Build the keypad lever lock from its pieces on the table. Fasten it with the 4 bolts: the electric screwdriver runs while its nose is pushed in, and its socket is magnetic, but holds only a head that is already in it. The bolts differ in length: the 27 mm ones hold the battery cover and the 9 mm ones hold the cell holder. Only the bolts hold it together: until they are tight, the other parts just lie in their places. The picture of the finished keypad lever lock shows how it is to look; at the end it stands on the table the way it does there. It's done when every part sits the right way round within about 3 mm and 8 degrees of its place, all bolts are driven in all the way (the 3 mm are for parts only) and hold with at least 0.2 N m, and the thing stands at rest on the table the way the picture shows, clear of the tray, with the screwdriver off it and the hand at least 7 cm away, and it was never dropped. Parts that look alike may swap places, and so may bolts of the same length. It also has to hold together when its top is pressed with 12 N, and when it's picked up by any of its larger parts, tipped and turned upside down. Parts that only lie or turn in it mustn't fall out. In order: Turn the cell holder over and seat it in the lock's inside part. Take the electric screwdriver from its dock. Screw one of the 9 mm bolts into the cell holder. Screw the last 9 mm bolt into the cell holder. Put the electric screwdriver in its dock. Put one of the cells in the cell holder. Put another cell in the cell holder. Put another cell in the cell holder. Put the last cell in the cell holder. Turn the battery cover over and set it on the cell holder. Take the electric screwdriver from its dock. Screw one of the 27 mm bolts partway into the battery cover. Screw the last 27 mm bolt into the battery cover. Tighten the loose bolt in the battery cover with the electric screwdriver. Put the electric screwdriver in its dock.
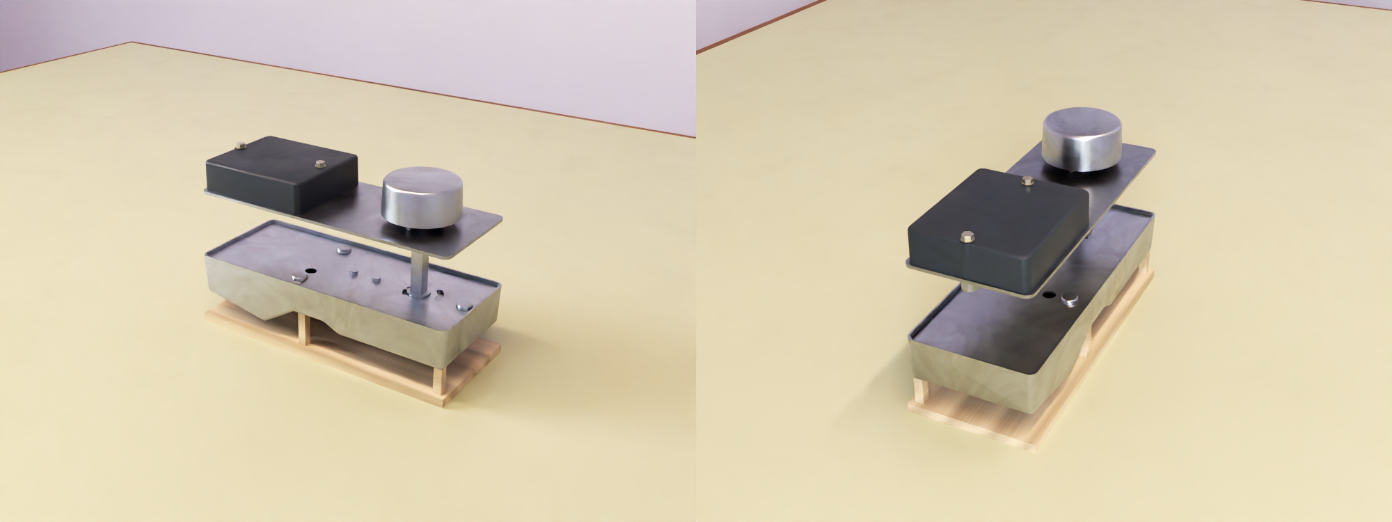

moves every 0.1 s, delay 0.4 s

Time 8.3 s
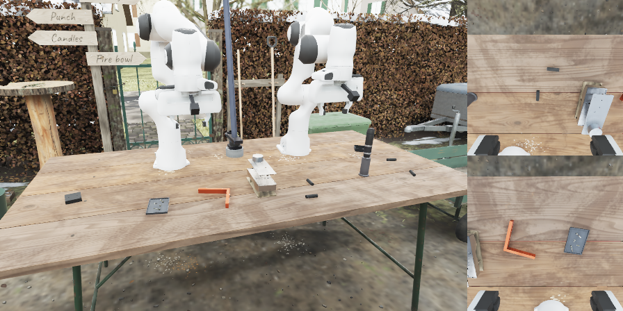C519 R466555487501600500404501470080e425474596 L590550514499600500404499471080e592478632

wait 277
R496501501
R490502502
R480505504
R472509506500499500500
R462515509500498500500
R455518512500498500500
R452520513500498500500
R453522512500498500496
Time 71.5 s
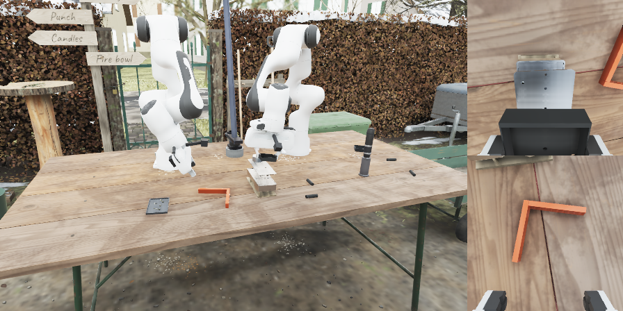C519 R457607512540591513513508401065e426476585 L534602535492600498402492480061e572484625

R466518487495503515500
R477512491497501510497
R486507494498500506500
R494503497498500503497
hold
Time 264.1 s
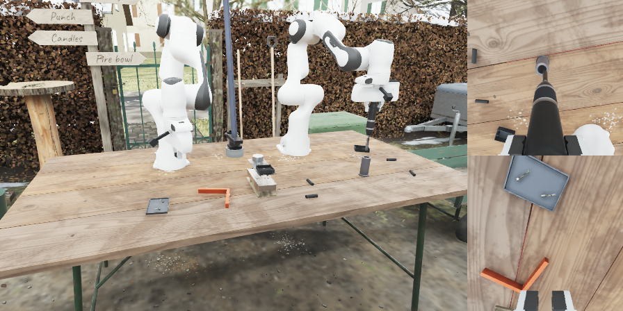C519 R447594519500600500447500585012e440475616 L656562578499600500401499488032e598475677

L500524499
L499517498
L499510498
L499504499
hold
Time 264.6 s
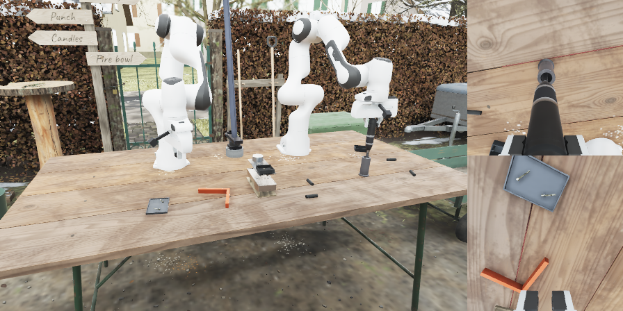C519 R447594519500600500447500585012e440475616 L658581579499600500401499488032e601473665

L500499500
hold
hold
hold
hold
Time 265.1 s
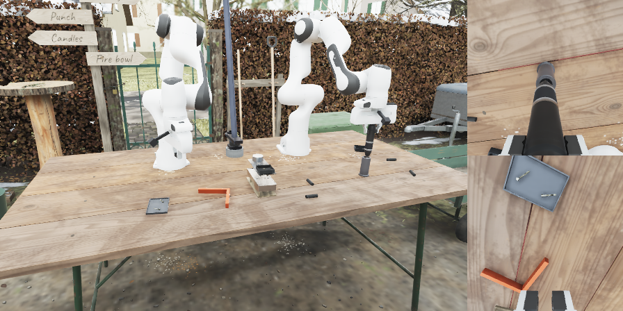C519 R447594519500600500447500585012e440475616 L657585578499600500401499488032e602473663

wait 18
L500500500
L500502501
L500504501
L500505501
L500505500
L500504500
L499504500
L499504501
L499505501
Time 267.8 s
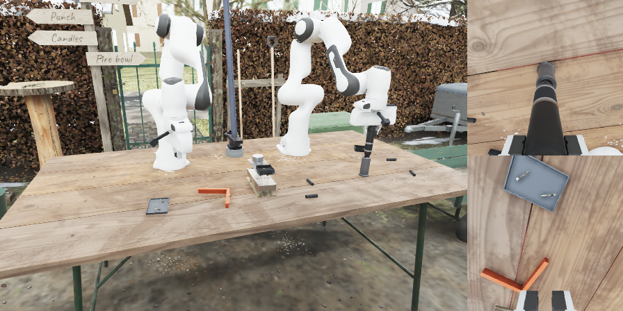C519 R447594519500600500447500585012e440475616 L657587578499600500401499488032e602473662

L500505501
L500505501
L500499500
hold
hold
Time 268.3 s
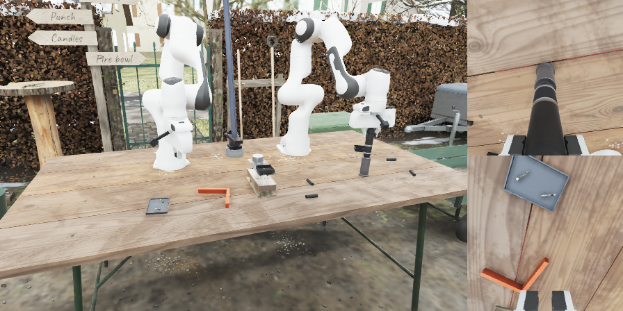C519 R447594519500600500447500585012e440475616 L657590579499600500401499488032e603473660

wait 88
L501500500500500500527
hold
hold
hold
hold
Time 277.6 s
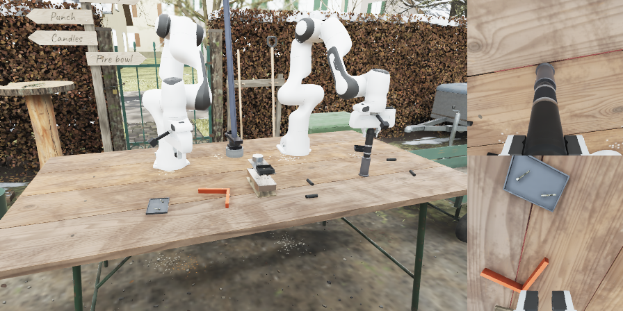C519 R447594519500600500447500585012e440475616 L657590579499600500401499488032e603473660

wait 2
L499499501
L499497501
L500492501
L501487500
L501480500
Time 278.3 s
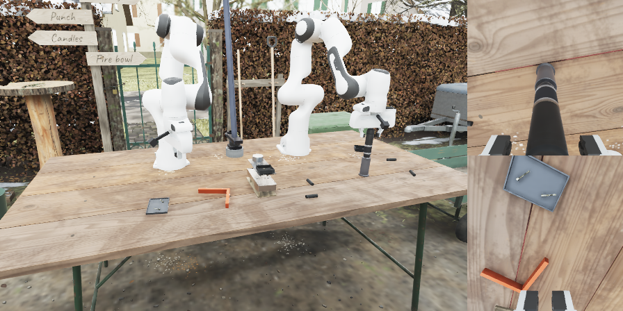C519 R447594519500600500447500585012e440475616 L657590579499600500401499488059e603473660

L500476500
L498474497500501500500
L494476494501504500500
L489480489501508500500
L483486484500514500500
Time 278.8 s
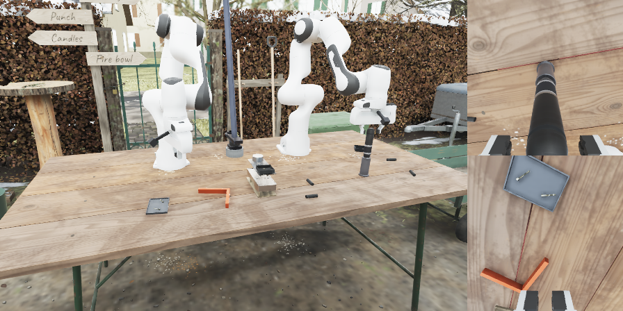C519 R447594519500600500447500585012e440475616 L657585579499600500401499488059e602473664

L477495481500521500500
L474502480500525500500
L473508479500528500500
L473512479500530500505
L474514480500531500500
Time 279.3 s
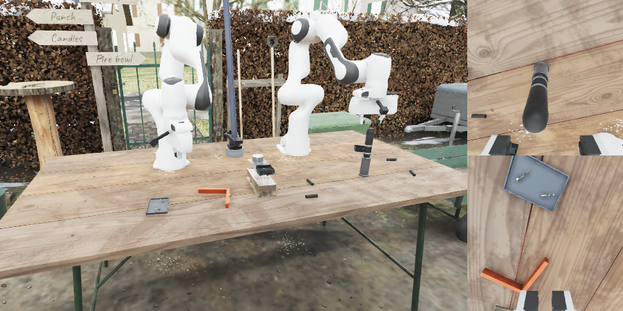C519 R447594519500600500447500585012e440475616 L651573574500600500400500505059e600474670

L476516481500530501500
L476517480500530501497
L475518480500530500500
L475519480499530500500
L476520481499530500500
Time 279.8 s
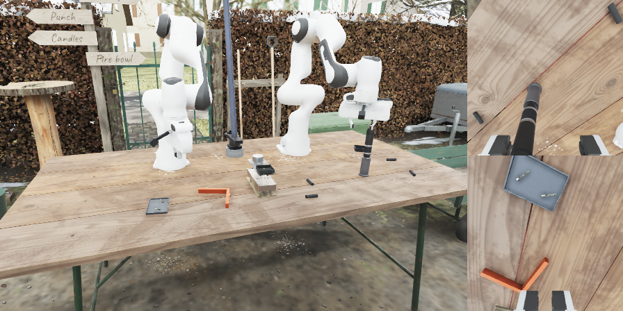C519 R447594519500600500447500585012e440475616 L639577564500600501414500551065e601473663

L477521482499530500500
L477522482500530500500
L478522483500530500500
L478522483500530501500
L478522482499530501500
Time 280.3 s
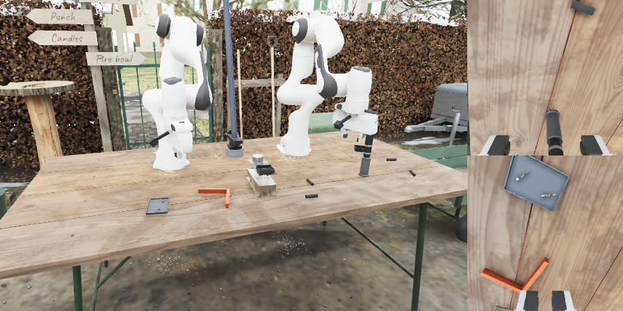C519 R447594519500600500447500585012e440475616 L626587553500600501455499590062e600474650

L477523481499530500500
L478523482499530500500
L478523482500530500500
L478523482500530500500
L477523481500530500500
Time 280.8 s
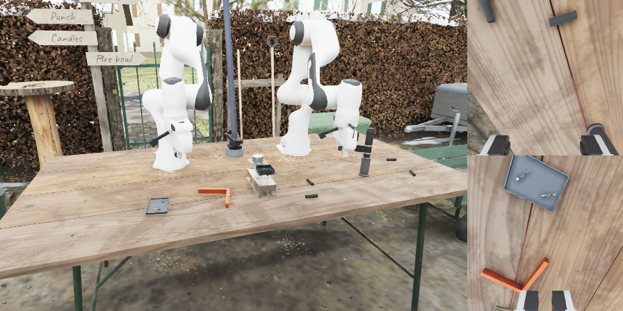C519 R447594519500600500447500585012e440475616 L612600542500600501517499599062e593478632

L478524482499530500500
L478525483499530500500e491516475
L479526483500529500500
L479525483500528500500
L483522484499523500500
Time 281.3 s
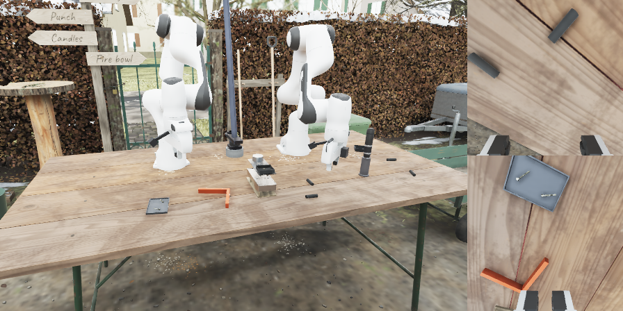C519 R447594519500600500447500585012e440475616 L601611533501600501563499577062e590483620

L485518486499518500500
L489513489500511500500
L493508493500506501500
L497503497499502501500
hold
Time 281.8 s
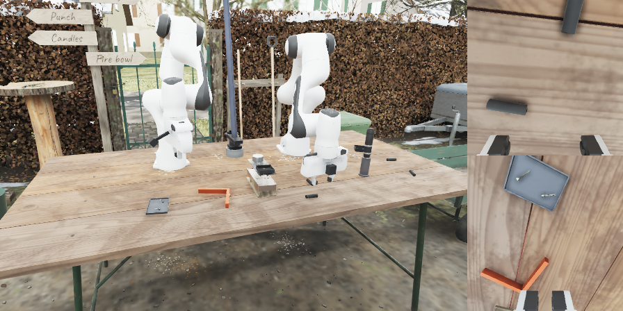C519 R447594519500600500447500585012e440475616 L589625524501600500595499532062e586494605

hold
hold
hold
hold
hold
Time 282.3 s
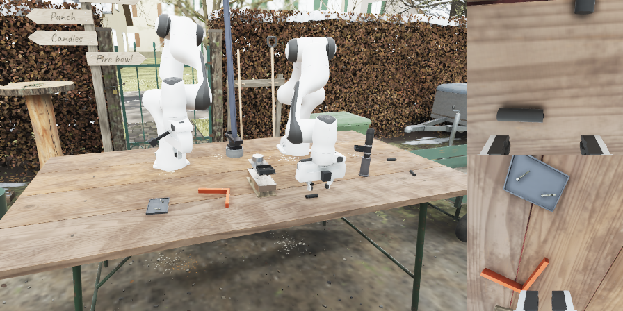C519 R447594519500600500447500585012e440475616 L586628521501600500597499524062e586496603

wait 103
L498501500498501499500
L496502500495501499500
L493504500491502498500
L491505499488502497500
L488508500487503497500
L489510500487503497500
L492510500489502497500
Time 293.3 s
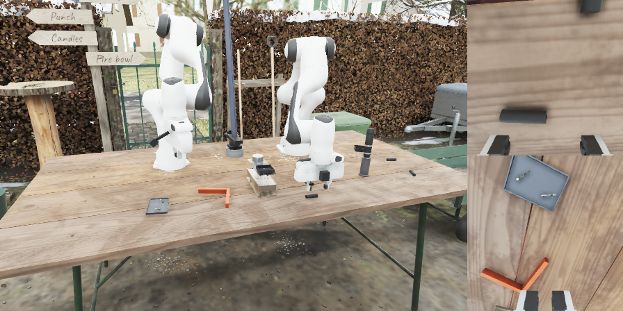C519 R447594519500600500447500585012e440475616 L585629521502600493597500523062e585496604

L494509499493501498500
L497507499496501499500
L499504499
L500502499
hold
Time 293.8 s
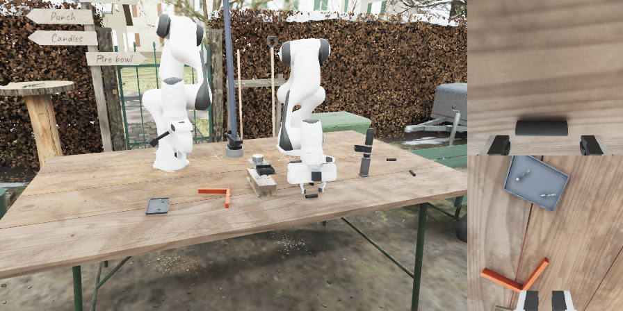C519 R447594519500600500447500585012e440475616 L580634521506596474598499519062e579499602

hold
L500500500500500500497
hold
hold
hold
L500500500500500500497
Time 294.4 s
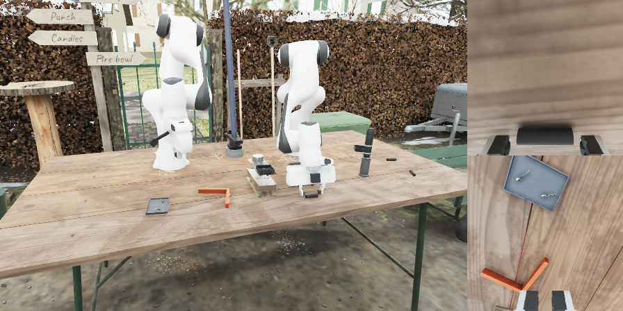C519 R447594519500600500447500585012e440475616 L580635521506596472598499518062e578500601

hold
L500500500500500500497
hold
L500500500500500500497
hold
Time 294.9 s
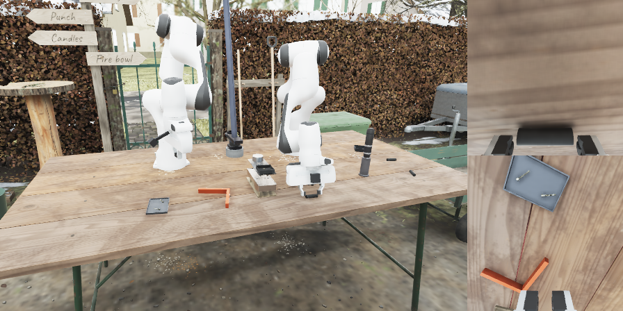C519 R447594519500600500447500585012e440475616 L580635521506596472598499518056e578500601

L500500500500500500497
hold
hold
hold
hold
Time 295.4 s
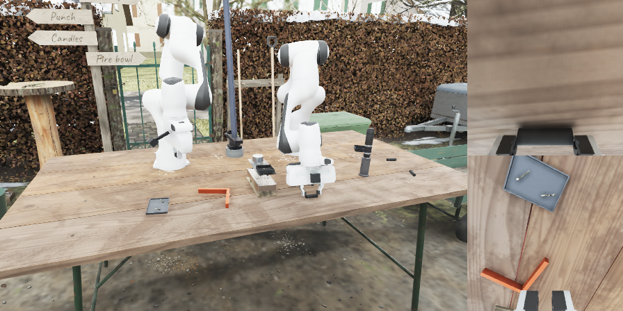C519 R447594519500600500447500585012e440475616 L580635521506596472598499518048e578500601

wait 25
L500498500
L499495501
L497489501500498501500
L494482501501494502500
L491474501502489503500
L487467503503484504500e489480526
L483465505503479506500
L478466505503475507500
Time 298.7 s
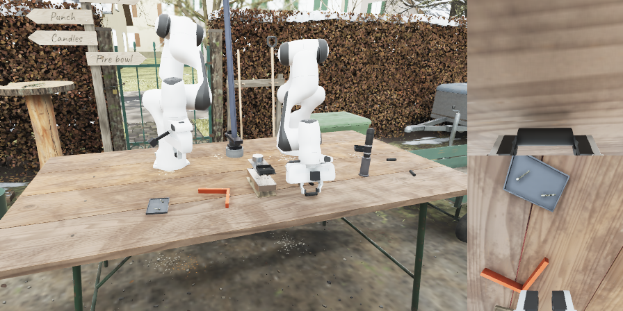C519 R447594519500600500447500585012e440475616 L578630521506596472598500522048e578497604

L476470505504472507500
L472472505505471507500
L471473505505471506500
L469474505505471505500
L467476506505471505500
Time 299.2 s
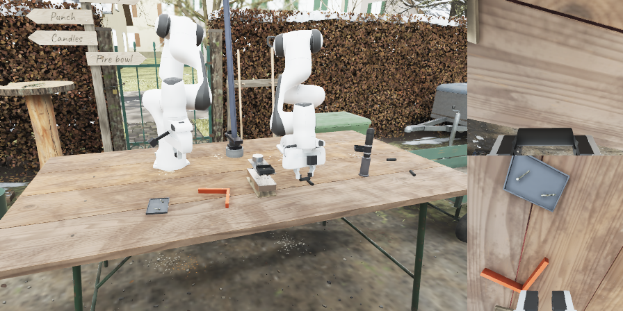C519 R447594519500600500447500585012e440475616 L569613523504598480580509559048e573488617

L466479507505471504500e492495514
L465483507505471504500
L463487508505471503500
L464494507504472503500
L465503508504476502500
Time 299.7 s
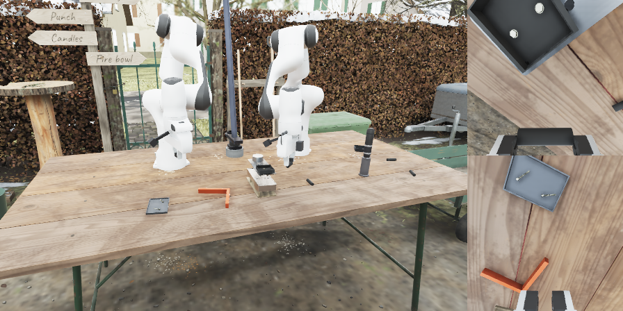C519 R447594519500600500447500585012e440475616 L553600526503600491536508593048e570484626

L472510507504480501500
L479514505503486501500
L487514503501492501500
L493512502
L497507501
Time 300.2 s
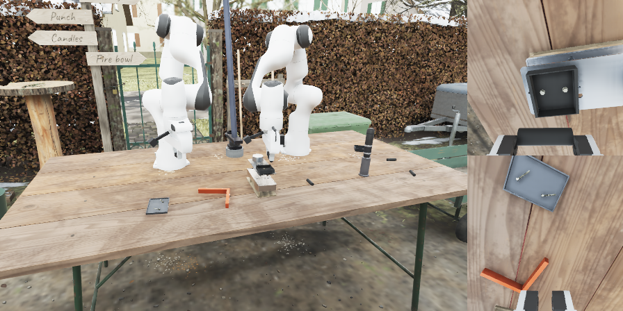C519 R447594519500600500447500585012e440475616 L535599531501600499488501599048e564485627

L499503500500500500500
hold
L500500500
hold
hold
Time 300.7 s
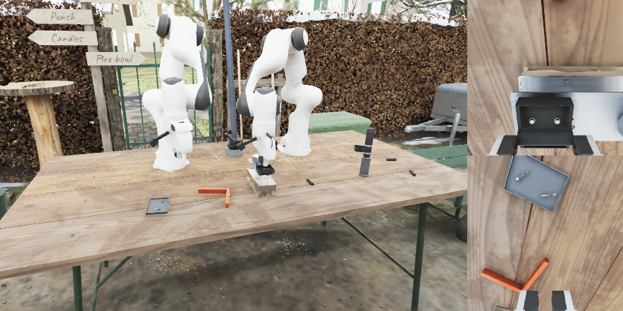C519 R447594519500600500447500585012e440475616 L531604532500600500480500598048e560488626

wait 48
L500501500502500501500
L500504500505500504500
L500505500507500505500
L500505500506500504500
L500504501504500502500
hold
L501501499
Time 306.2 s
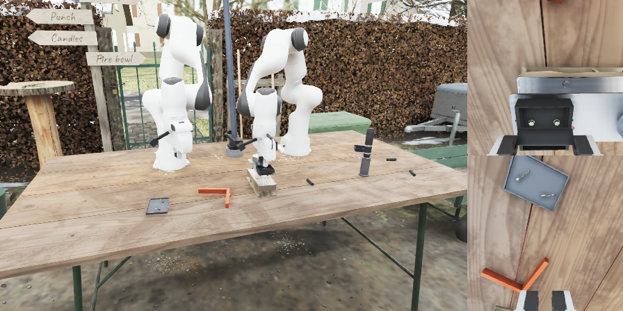C519 R447594519500600500447500585012e440475616 L531605532497600505480494598048e561489623

hold
L501501498499500499500
L500500499496500499500
L500501500494500499500
L500502500493500499500e496498507
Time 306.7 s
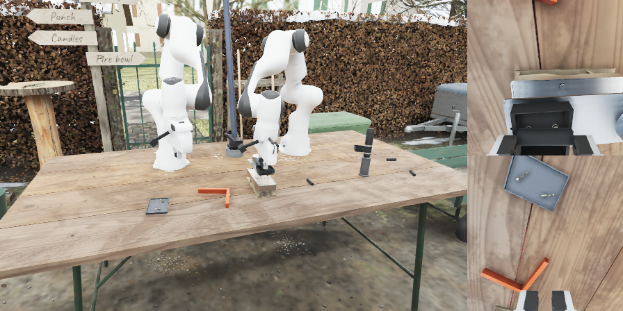C519 R447594519500600500447500585012e440475616 L531606532494599510480489597048e561490622

L499503500494500499500
L500504500
L501504501
L500504501
hold
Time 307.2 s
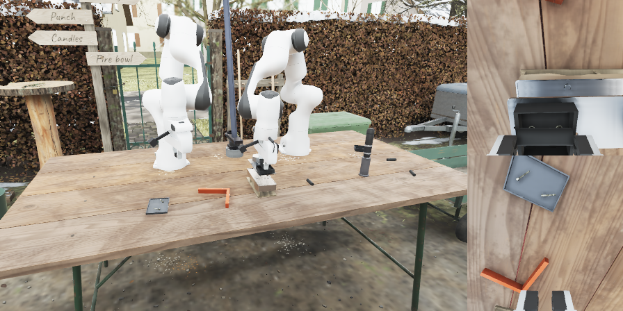C519 R447594519500600500447500585012e440475616 L531607531496600501481498598048e559489624

L500501501
hold
hold
hold
hold
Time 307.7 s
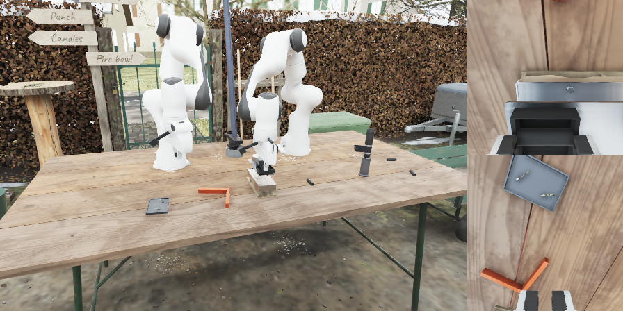C519 R447594519500600500447500585012e440475616 L531609532496600500480499598048e559489624

hold
hold
hold
hold
hold
hold
hold
hold
hold
hold
hold
hold
hold
hold
hold
hold
hold
hold
hold
hold
hold
hold
hold
hold
hold
hold
hold
hold
hold
hold
hold
hold
hold
hold
hold
hold
hold
hold
hold
hold
hold
hold
hold
hold
hold
hold
hold
hold
hold
hold
hold
hold
L499501501
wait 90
L499500501500500500509
hold
hold
hold
hold
hold
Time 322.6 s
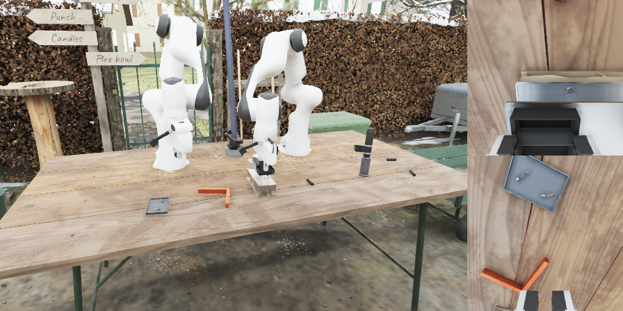C519 R447594519500600500447500585012e440475616 L531609532496600500480500598049e559489624

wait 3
L500496500
L501492500
L505487501
L512485503
L524485506500500499500
L535488509
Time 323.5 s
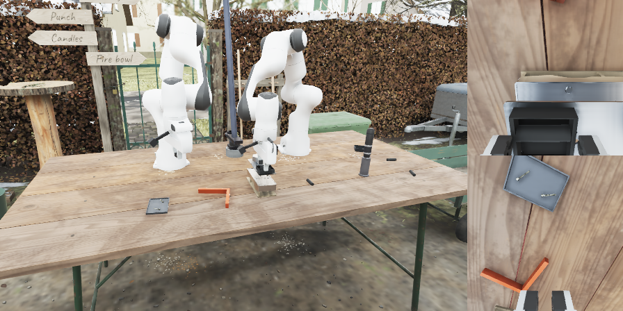C519 R447594519500600500447500585012e440475616 L531607532496600500480500598057e560489625

L544497512
L548507514501500499504
L549516515
L548520513501499499500
L547524513e503502494
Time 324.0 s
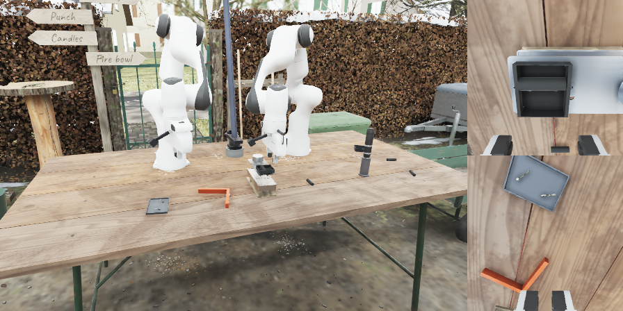C519 R447594519500600500447500585012e439475616 L545601536497600499480500598057e569482629

L545526514500500499500
L543529514500500498500
L541531514
L535530512
L529527508
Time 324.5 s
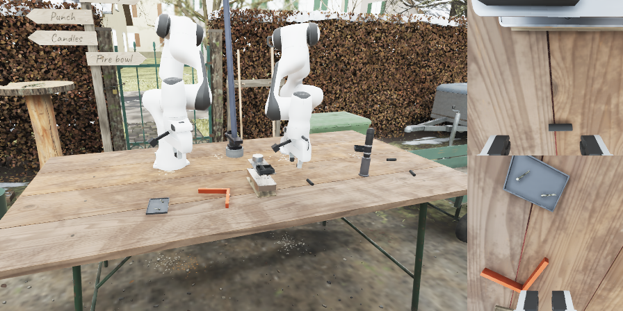C519 R447594519500600500447500585012e440475616 L570612543498600500480499598061e574482627

L520521505
L513514503
L506506500
L502502500
hold
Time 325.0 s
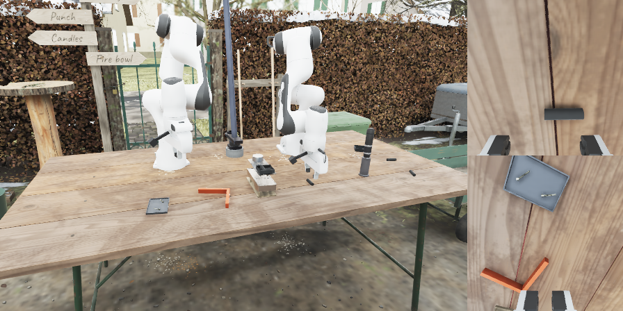C519 R447594519500600500447500585012e440475616 L588627548499600501480499598061e574487618

hold
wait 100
L500500500500500500464
L500501501
L500502503
L500504506500499499500
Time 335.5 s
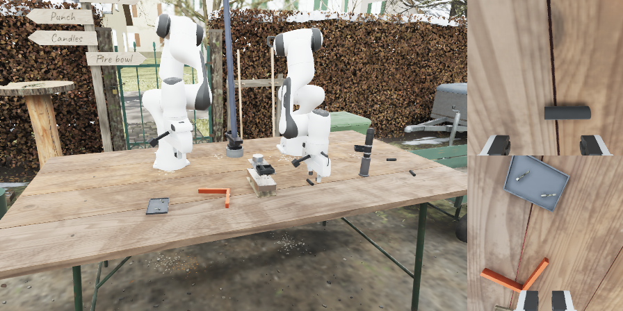C519 R447594519500600500447500585012e440475616 L589628548500600500480500598061e574488616

L499506509
L498508511500499500500
L499508512
L500507510e497502498
L500505506
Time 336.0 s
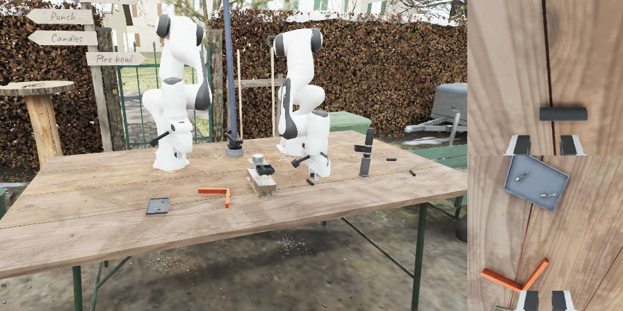C519 R447594519500600500447500585012e440475616 L589630551500600500479500598025e574488616

L500503502
L500503500500499500500
L499503499
L500504500
L500503500
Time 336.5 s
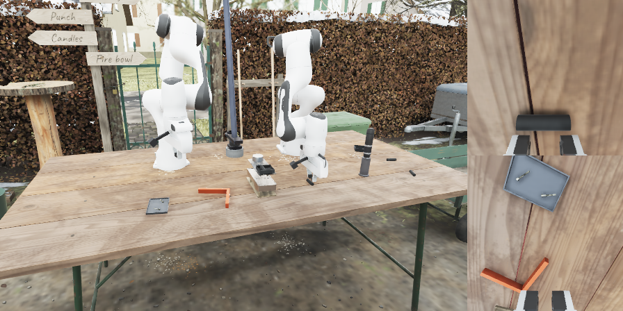C519 R447594519500600500447500585012e440475616 L589633555500600500479500598025e573489615

L500503500
L499503500
L497503499
L495503499
L494503499
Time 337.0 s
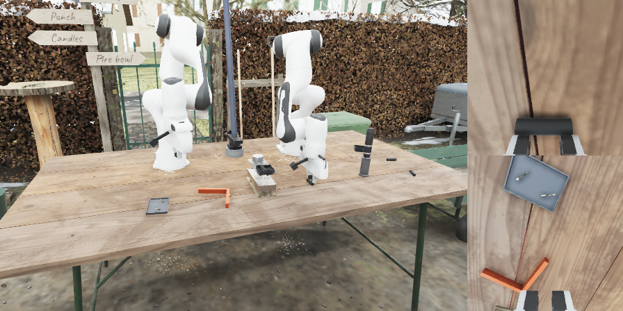C519 R447594519500600500447500585012e440475616 L589634554500600500478500597026e573490614

L494503499
L493503499
L493503498
L493502498
L493502498
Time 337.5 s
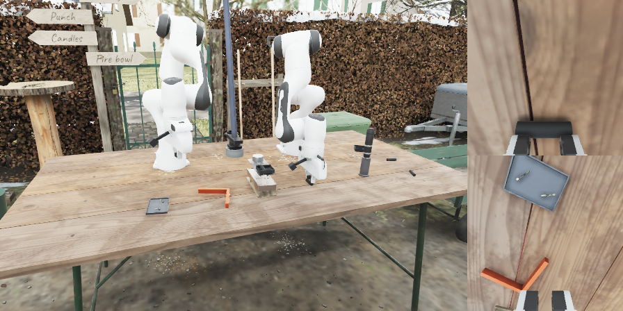C519 R447594519500600500447500585012e440475616 L587634554500600501478499597026e573490614

L492502497
L492503497
L494503497
L495503498
L496502498
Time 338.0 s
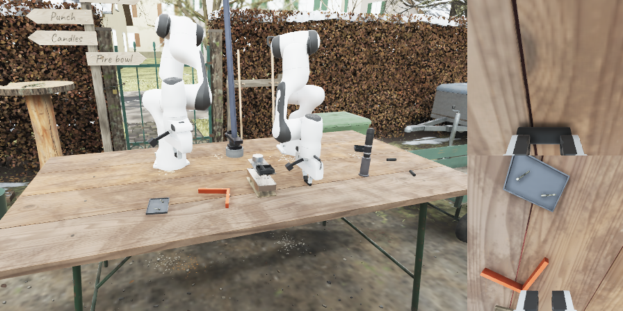C519 R447594519500600500447500585012e440475616 L582634553500600501478499597026e570490614

L497502499
hold
L499500500
L499499500
L499497500
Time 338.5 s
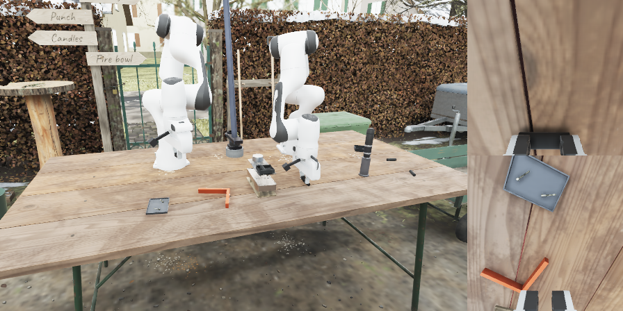C519 R447594519500600500447500585012e440475616 L580634552500600501478499597026e569491615

L500496500500500500536
L501497500
L503499501
L507499502
L511498502
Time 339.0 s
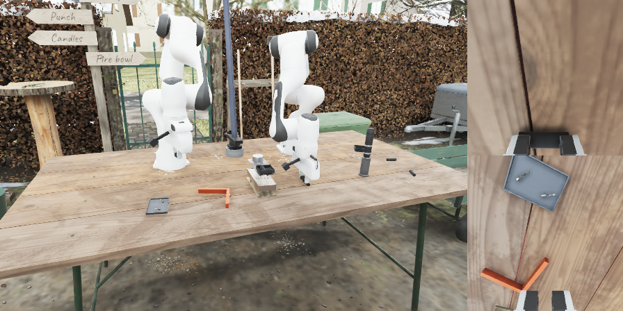C519 R447594519500600500447500585012e440475616 L579633552500600500478500597025e569490615

L513499503
L513499503
L511499503
L509499501
L505500501
